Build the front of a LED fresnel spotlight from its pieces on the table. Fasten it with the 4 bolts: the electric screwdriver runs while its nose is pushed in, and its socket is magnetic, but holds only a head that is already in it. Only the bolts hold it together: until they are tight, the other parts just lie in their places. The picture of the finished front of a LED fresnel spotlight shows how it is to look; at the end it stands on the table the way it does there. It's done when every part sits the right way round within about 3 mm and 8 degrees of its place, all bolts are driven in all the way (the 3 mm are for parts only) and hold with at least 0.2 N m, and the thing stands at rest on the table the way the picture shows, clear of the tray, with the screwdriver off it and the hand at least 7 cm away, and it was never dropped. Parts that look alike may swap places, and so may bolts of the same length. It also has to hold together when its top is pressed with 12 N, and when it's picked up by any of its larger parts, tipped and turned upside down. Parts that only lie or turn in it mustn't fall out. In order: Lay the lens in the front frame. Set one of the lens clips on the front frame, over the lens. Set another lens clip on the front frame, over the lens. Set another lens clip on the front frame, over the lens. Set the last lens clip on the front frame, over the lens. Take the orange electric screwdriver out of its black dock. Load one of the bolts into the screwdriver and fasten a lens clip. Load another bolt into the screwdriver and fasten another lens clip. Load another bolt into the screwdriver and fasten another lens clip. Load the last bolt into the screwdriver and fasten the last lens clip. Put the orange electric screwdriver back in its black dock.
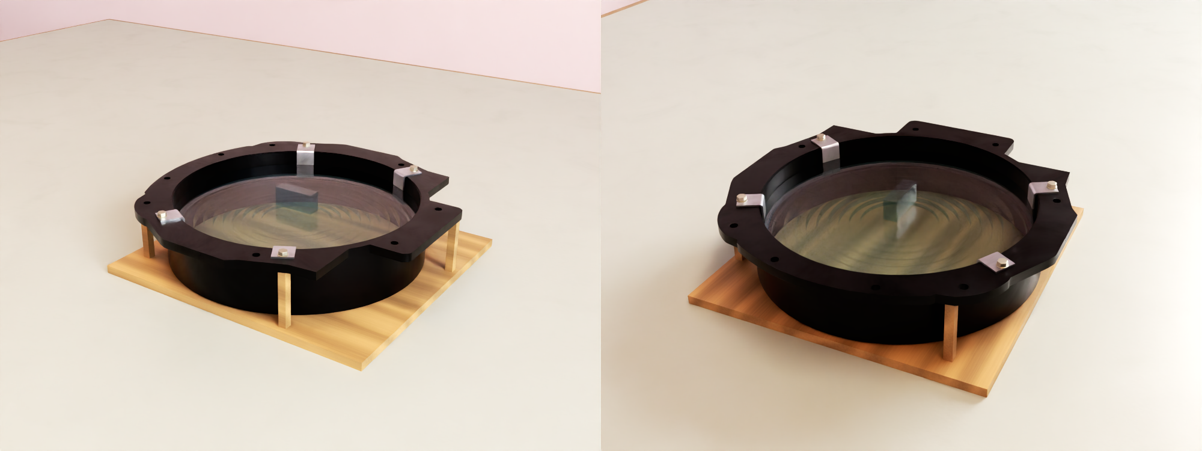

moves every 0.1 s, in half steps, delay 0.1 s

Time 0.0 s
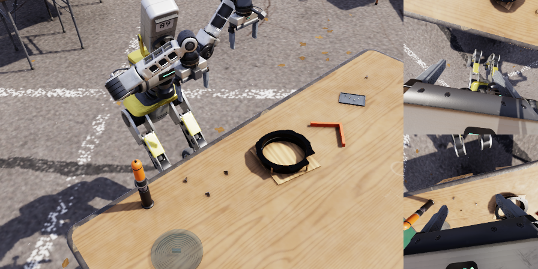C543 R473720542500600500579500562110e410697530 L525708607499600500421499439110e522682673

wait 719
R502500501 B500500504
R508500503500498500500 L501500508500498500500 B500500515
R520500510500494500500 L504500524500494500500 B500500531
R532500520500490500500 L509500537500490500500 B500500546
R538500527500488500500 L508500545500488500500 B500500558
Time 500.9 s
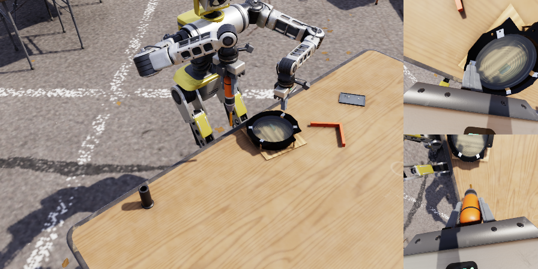C543 R507712533501600500567500425036e438679536 L566775579500600500440500420000e604727640

R532506530500532500500 L506492492492480517500
R534508531500534500500 L505496491491476521500
R534510531500534500500 L505498491493474522500
R534512531500534500500 L506500489494474523500
R532512530500534500500 L506502489493474525500
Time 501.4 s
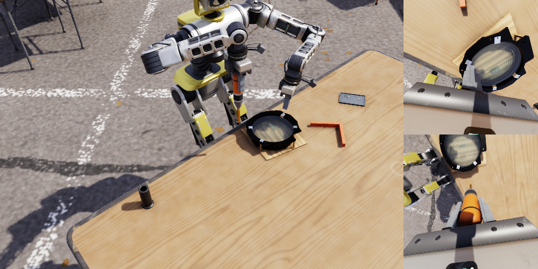C543 R516714541501600500542500409036e445677536 L567773577484598492457486411000e606729646

R532512530500536500500 L506500489495474526500
R534512531500536500500e532484507 L505500491496476525500
R535514530500536500500 L505500491496476525500
R536512528500536500500 L507502491498476526500
R538512530500536500500 L507502491499478527500
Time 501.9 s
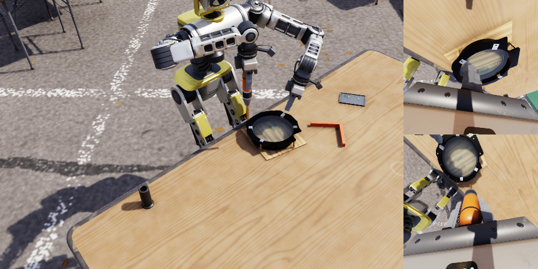C543 R525719549500600500509500400036e454674537 L569773574464592481485475405000e607733653

R538512530500536500500 L505500491499478527500
R538510527500536500500 L505500491501478528500
R538508527500536500500 L506502489502480527500
R538508527500536500500 L506500489502480527500
R536506528500534500500 L505500491503480528500
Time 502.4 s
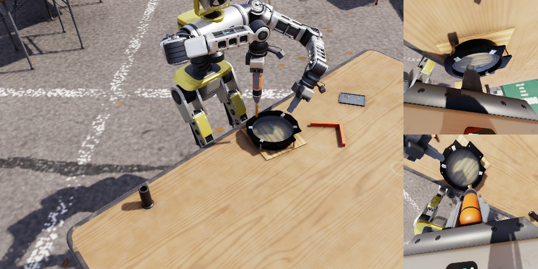C543 R535722556500600500475500403036e465671539 L570774571447580473511475404000e606737657

R536506528498534499500 L506500492504480531500
R539504528498534499500 L507500491505482532500
R539504528500536500500 L507502491507482531500
R539504528500536500500e540486524 L506502492507484531500
R538504527500534500500 L506502492507484531500
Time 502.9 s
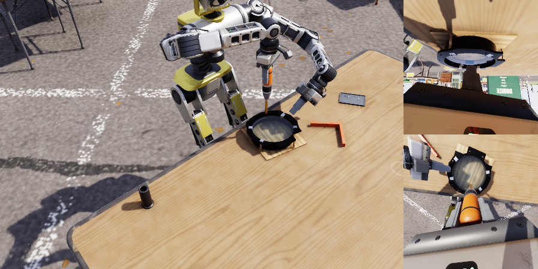C543 R546725564500600500445500417036e476669544 L572774568432564465534486407000e604742659

R539504528500534500500 L505506494508486526500
R539504528500536500500 L504512495506490522500
R539504528498536499500 L502516497503494512500
R538502530498536499500 L501514498501498506500
R538502530501536498500
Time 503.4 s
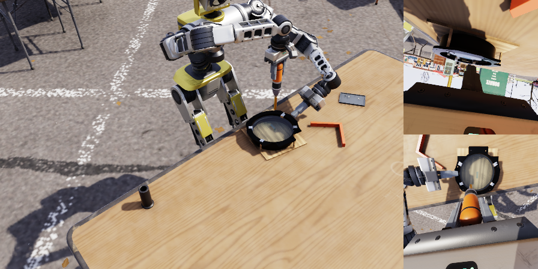C543 R557727572499600500420499440036e488667551 L574776567423550460546500411000e601746659

R539502528501534498500
R533510523500528500500
R525516517500522500500
R514516508500514500500
R505512504
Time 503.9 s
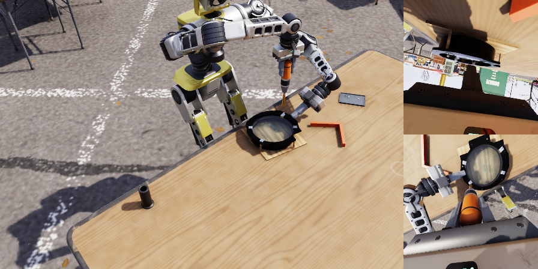C543 R566730578500600500406500465036e497668558 L574777567423549460546500411000e601746659

R500506503
R499502502500500500500
R500498500
hold
hold
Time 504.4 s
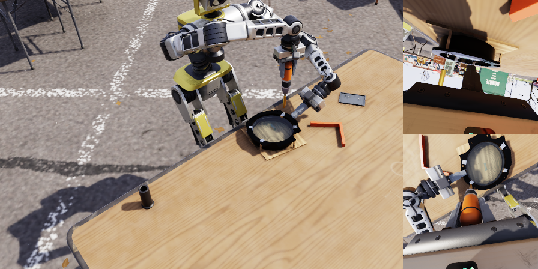C543 R566732579500600500405500468036e498669558 L574777567423549460546500411000e601746659

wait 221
R500500500 L500502500
R498506499500496500500 L500506500
R498512499500492500500 L499510502
R501518498500490500500 L499514502
R501520498498490499500 L499516502
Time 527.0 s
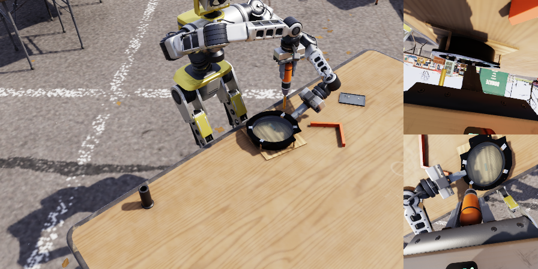C543 R566733579500600500406500465036e498670558 L574778567423549460546500411000e601746659

R500516500 L500514500
R498510499500496500500 L500508500
R500506500
R500504500
hold
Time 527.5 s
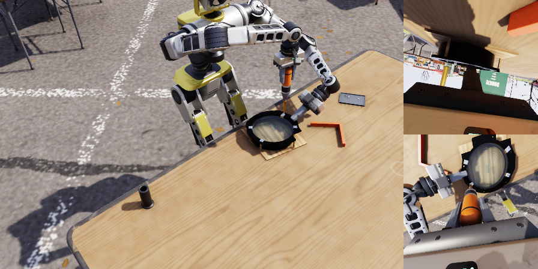C543 R567738578500600500409500460036e499672557 L574781567423549460546500411000e600747659

hold
hold
L500500500
hold
L500504500
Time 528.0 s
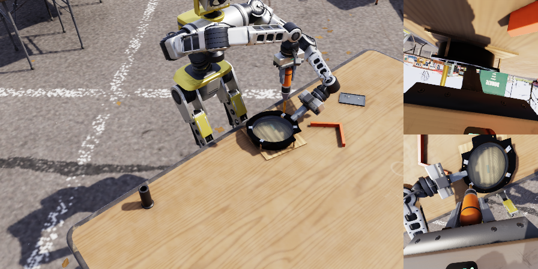C543 R567738578500600500408500460036e499672557 L574781567423549460546500411000e600747659

L500508500
L500512500
L499516502
hold
hold
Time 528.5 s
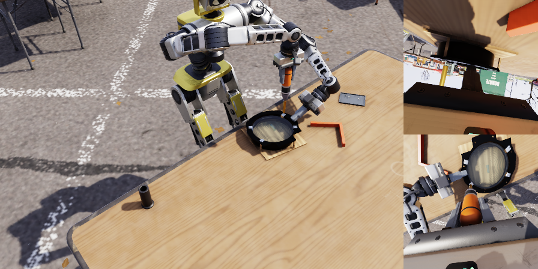C543 R566738578500600500408500460036e499672557 L574781566422548459546500411000e600748658

L500514503
hold
hold
hold
hold
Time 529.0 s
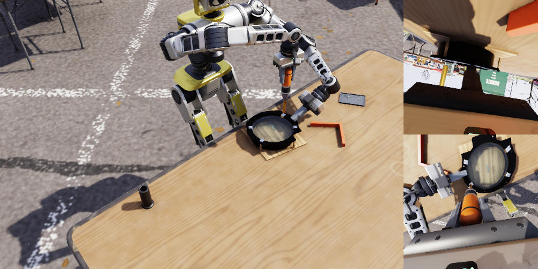C543 R566738578500600500408500460036e499672557 L574781566422548459546500411000e600748659

hold
hold
hold
hold
hold
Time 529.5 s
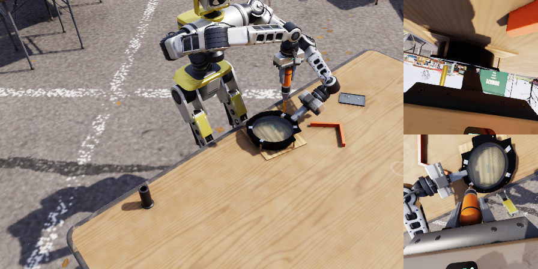C543 R566738578500600500408500460036e499672557 L574781566422548459546500411000e600748658

hold
hold
hold
hold
hold
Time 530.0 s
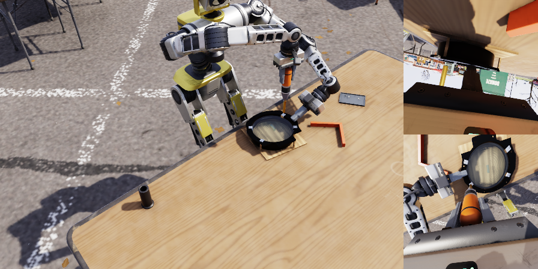C543 R566738578500600500408500460036e499672557 L574781566422548459546500411000e600748658

hold
hold
hold
hold
hold
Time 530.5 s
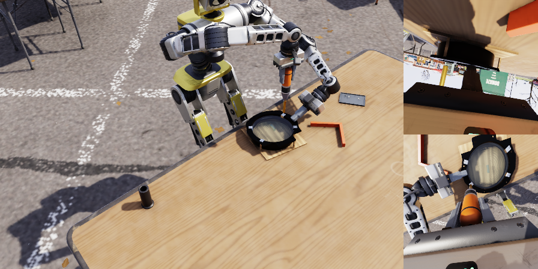C543 R566738578500600500408500460036e499672557 L574781566422548459546500411000e600748658

hold
hold
hold
hold
hold
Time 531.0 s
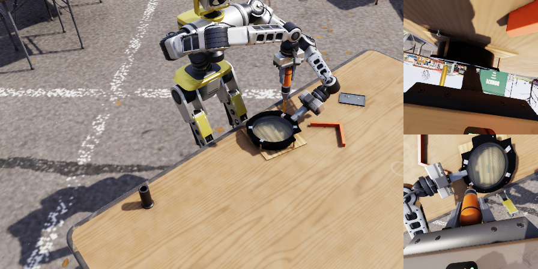C543 R566738578500600500408500460036e499672557 L574781566422548459546500411000e600748658

hold
hold
hold
hold
hold
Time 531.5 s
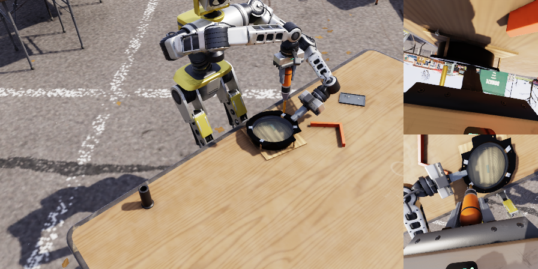C543 R566738578500600500408500460036e499672557 L574781566422548459546500411000e600748658

hold
hold
hold
hold
hold
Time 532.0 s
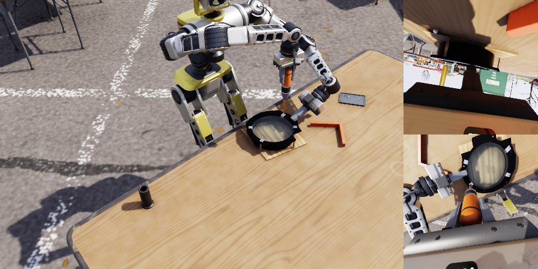C543 R566738578500600500408500460036e499672557 L574781566422548459546500411000e600748658

hold
hold
hold
hold
hold
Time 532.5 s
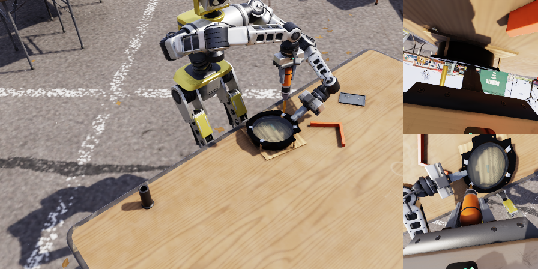C543 R566738578500600500408500460036e499672557 L574781566422548459546500411000e600748658

hold
hold
hold
hold
hold
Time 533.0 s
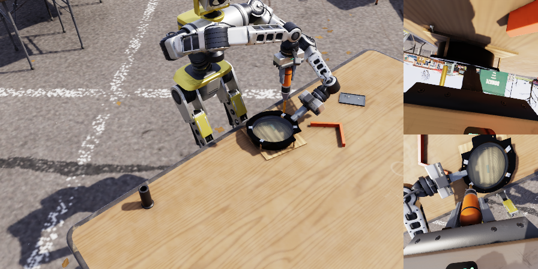C543 R566738578500600500408500460036e499672557 L574781566422548459546500411000e600748658

hold
hold
hold
hold
hold
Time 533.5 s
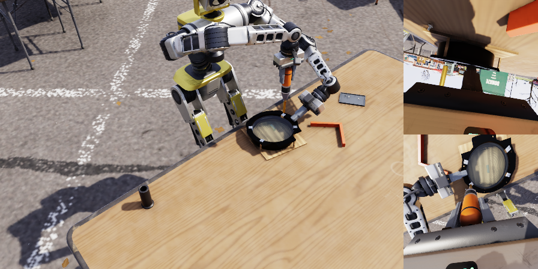C543 R566738578500600500408500460036e499672557 L574781566422548459546500411000e600748658

hold
hold
hold
hold
hold
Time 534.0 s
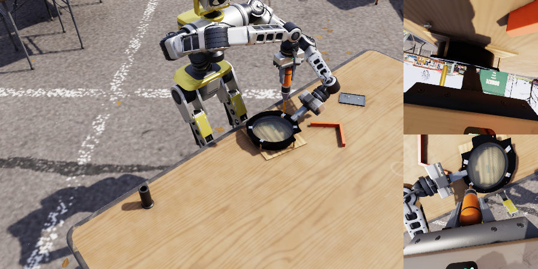C543 R566738578500600500408500460036e499672557 L574781566422548459546500411000e600748658

hold
hold
hold
hold
hold
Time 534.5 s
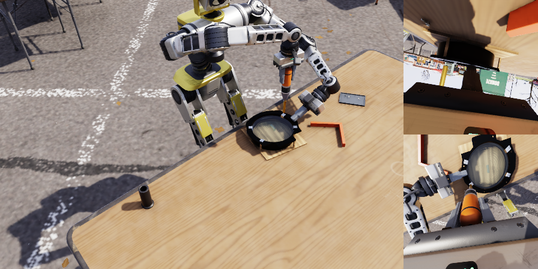C543 R566738578500600500408500460036e499672557 L574781566422548459546500411000e600748658

hold
hold
hold
hold
hold
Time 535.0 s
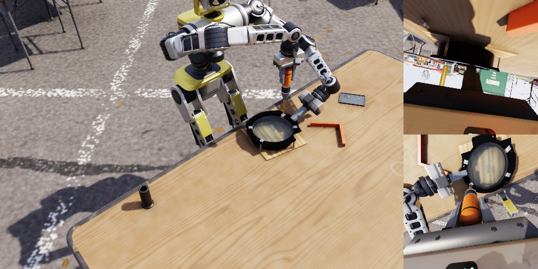C543 R566738578500600500408500460036e499672557 L574781566422548459546500411000e600748658

hold
hold
hold
hold
hold
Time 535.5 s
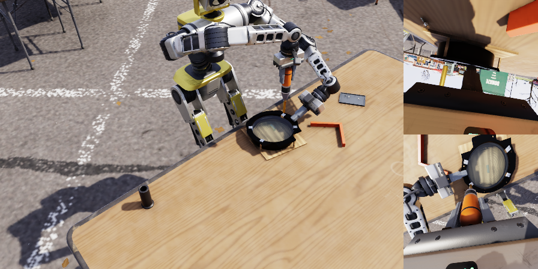C543 R566738578500600500408500460036e499672557 L574781566422548459546500411000e600748658

hold
hold
hold
hold
hold
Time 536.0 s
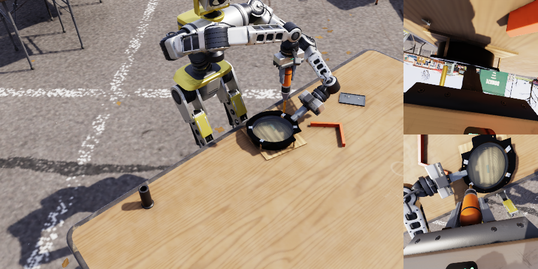C543 R566738578500600500408500460036e499672557 L574781566422548459546500411000e600748658

hold
hold
hold
hold
hold
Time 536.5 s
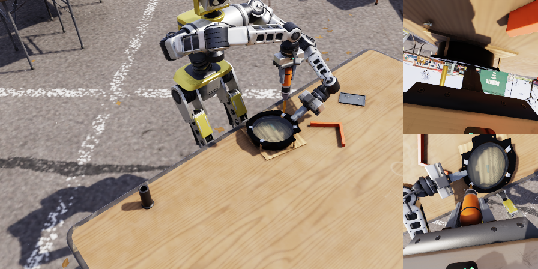C543 R566738578500600500408500460036e499672557 L574781566422548459546500411000e600748658

hold
hold
hold
hold
hold
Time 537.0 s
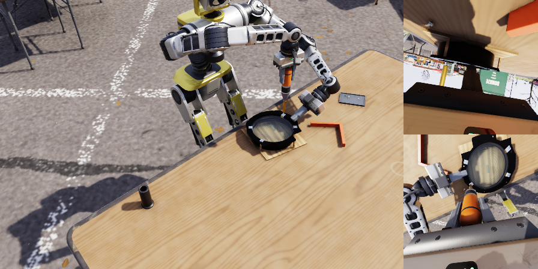C543 R566738578500600500408500460036e499672557 L574781566422548459546500411000e600748658

hold
hold
hold
hold
hold
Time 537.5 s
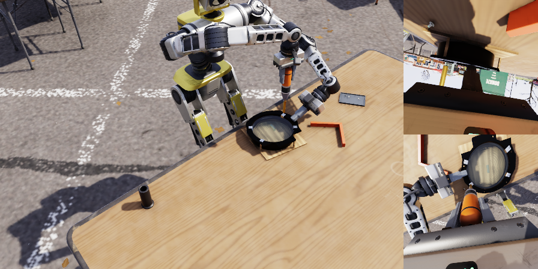C543 R566738578500600500408500460036e499672557 L574781566422548459546500411000e600748658

hold
hold
hold
hold
hold
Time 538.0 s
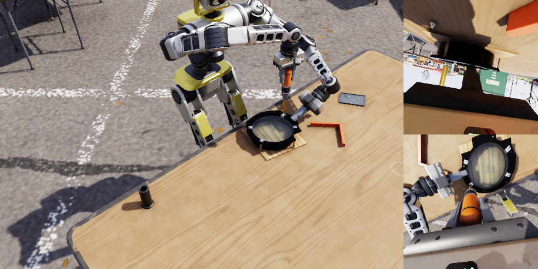C543 R566738578500600500408500460036e499672557 L574781566422548459546500411000e600748658

hold
hold
hold
hold
hold
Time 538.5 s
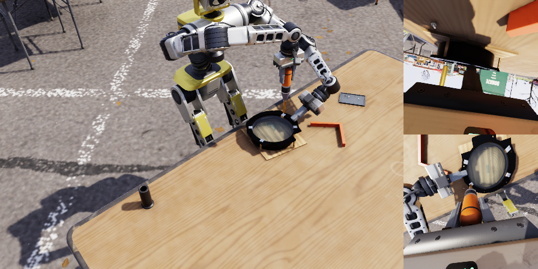C543 R566738578500600500408500460036e499672557 L574781566422548459546500411000e600748658

hold
hold
hold
hold
hold
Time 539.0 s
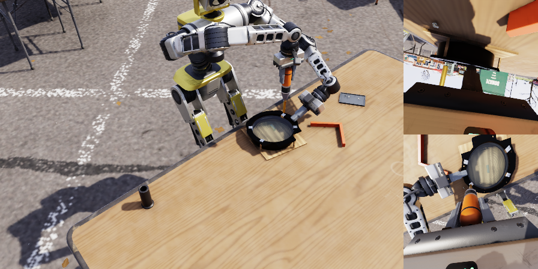C543 R566738578500600500408500460036e499672557 L574781566422548459546500411000e600748658

hold
hold
hold
hold
hold
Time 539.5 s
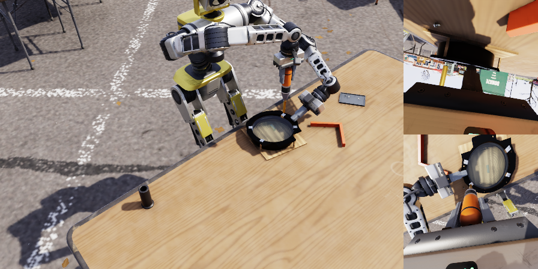C543 R566738578500600500408500460036e499672557 L574781566422548459546500411000e600748658

hold
hold
hold
hold
hold
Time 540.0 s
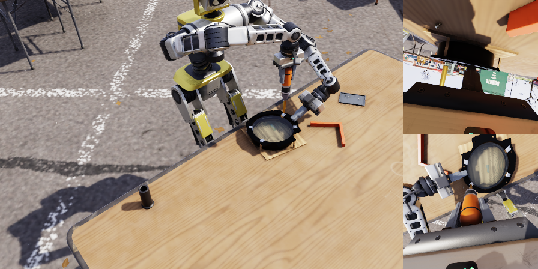C543 R566738578500600500408500460036e499672557 L574781566422548459546500411000e600748658

hold
hold
hold
hold
hold
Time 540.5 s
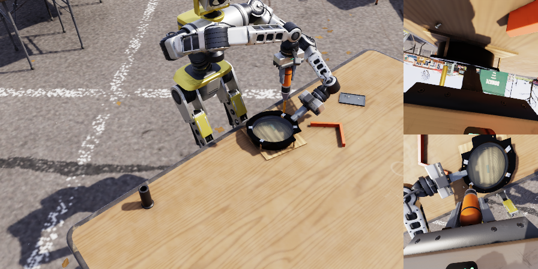C543 R566738578500600500408500460036e499672557 L574781566422548459546500411000e600748658

hold
hold
hold
hold
hold
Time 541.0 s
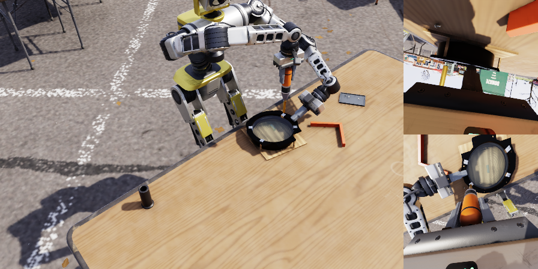C543 R566738578500600500408500460036e499672557 L574781566422548459546500411000e600748658

hold
hold
hold
hold
hold
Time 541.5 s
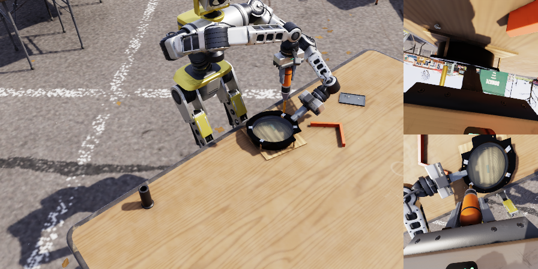C543 R566738578500600500408500460036e499672557 L574781566422548459546500411000e600748658

hold
hold
hold
hold
hold
